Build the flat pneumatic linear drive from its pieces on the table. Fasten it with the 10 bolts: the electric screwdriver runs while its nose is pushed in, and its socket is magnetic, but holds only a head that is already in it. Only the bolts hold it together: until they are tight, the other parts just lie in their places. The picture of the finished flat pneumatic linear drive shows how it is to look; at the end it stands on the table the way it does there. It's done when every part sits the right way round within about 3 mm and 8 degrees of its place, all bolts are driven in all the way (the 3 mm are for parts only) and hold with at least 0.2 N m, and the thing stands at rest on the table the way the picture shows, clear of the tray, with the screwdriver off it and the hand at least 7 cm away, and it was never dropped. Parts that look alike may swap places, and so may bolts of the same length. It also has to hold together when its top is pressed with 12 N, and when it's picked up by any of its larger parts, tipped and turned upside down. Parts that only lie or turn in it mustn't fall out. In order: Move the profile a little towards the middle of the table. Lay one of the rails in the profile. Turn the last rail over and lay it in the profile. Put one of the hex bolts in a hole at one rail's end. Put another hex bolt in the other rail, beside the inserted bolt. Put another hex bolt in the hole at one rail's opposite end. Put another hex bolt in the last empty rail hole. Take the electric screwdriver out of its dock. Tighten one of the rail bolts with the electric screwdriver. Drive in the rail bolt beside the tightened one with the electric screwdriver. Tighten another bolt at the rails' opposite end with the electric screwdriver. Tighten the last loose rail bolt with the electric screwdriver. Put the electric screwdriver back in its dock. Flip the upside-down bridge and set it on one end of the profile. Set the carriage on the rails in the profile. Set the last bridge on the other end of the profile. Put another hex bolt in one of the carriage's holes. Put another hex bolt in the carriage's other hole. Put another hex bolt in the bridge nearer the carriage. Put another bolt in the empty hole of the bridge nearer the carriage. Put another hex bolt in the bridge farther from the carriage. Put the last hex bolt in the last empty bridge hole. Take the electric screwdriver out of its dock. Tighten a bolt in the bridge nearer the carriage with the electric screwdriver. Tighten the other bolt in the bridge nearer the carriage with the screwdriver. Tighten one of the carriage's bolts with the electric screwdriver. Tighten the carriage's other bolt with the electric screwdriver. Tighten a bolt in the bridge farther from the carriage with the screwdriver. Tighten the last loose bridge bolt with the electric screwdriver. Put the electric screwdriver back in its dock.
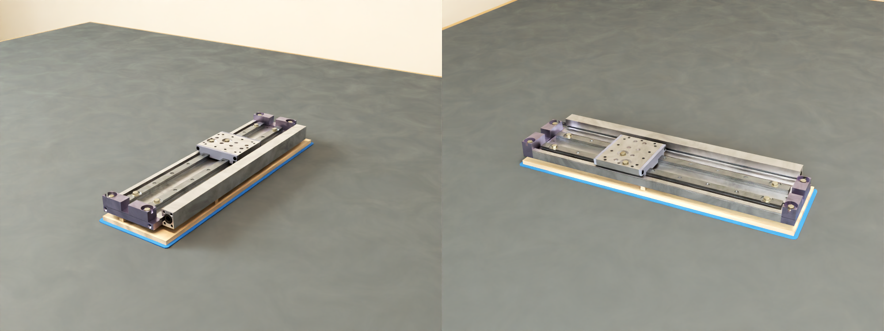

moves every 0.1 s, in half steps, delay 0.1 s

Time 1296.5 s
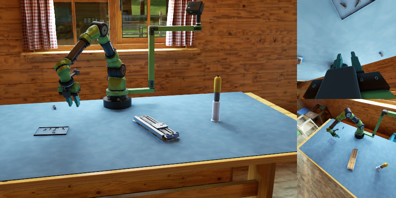C516 R405620637509589545402500519029e437528666

R420508572513476499500
R424508577514476500500
R432508582514474500500
R442508584514474500500
R448508590513474502500
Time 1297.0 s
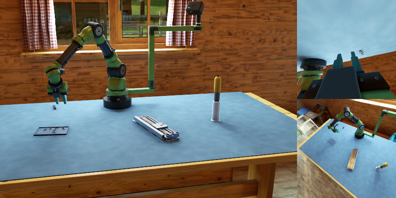C516 R384622658497582557400500495029e431529668

R451510593513474502500
R449510594514474503500
R449510591514476503500
R455510586513476504500
R464514577510478504500
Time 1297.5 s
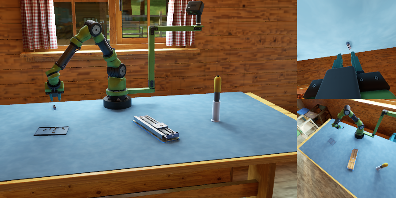C516 R369625683481574564404500472029e428527673

R477520553507484502500
R488522531504492501500
R497514514
R499504504
R500500500501500501500
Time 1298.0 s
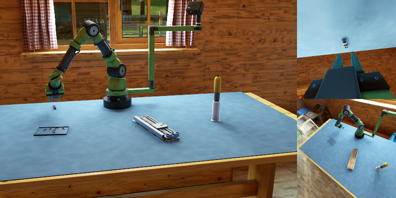C516 R364630693473571565408500462029e425528673

hold
hold
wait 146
R499508501
R499526504
R498538507
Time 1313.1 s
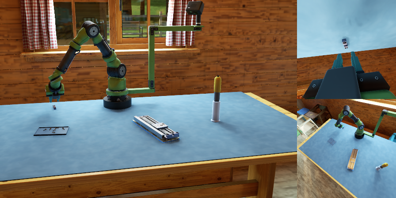C516 R364631694473570566407500462029e425529672

R498536510
R497530508
R497524506
R499516504
R499508501
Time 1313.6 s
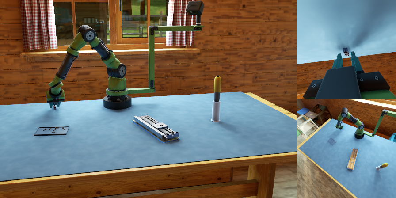C516 R363639696473570566407500462029e421534668

R500502500
hold
R500500500500500500471
R500500500
hold
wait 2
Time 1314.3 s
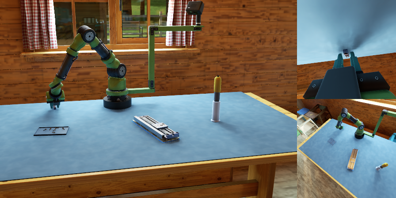C516 R363640696473571566407500462018e420534668

hold
hold
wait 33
R503490497
R504472490500504500500
R513460473500510500500
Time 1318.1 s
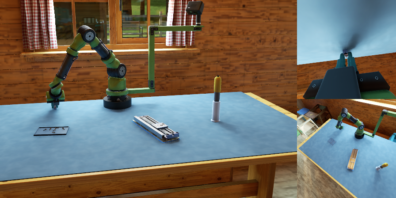C516 R364639695473571566407500462012e421534668

R532458447500516500500
R546464427500522500500
R555476424500526500500
R562482426501528499500
R565482423501528499500
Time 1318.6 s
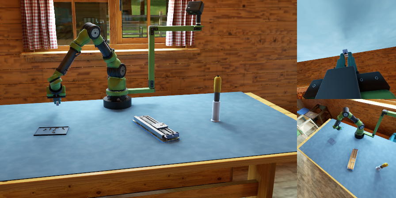C516 R373629681484571569403499478012e427531668

R565482420500528500500
R568486423500528500500
R570486426500528500500
R575486430500528500500
R582488435499528499500
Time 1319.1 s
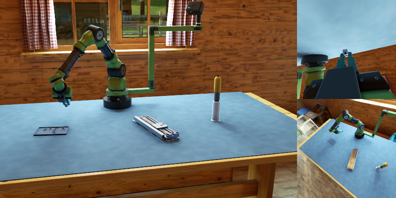C516 R392625661502571571400499504012e433534662

R590490440499530499500
R593490449500530500500
R594488456500530500500
R595488460500530500500
R600492462501532499500
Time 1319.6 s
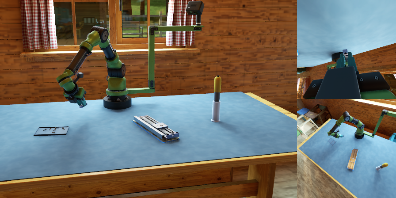C516 R417622646522571567405499531012e439534659

R601500466501532499500
R601506477499530499500
R599508487499530499500
R601510492500530500500
R603510497500530500500
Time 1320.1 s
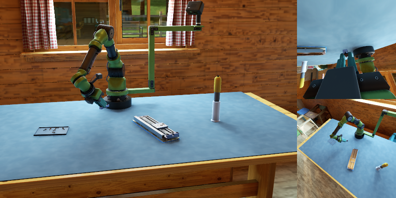C516 R445622639540571558418500557012e446531660

R603508503500532500500
R603508509500532500500
R602510513499530499500
R595512517497528500500
R585516518500528500500
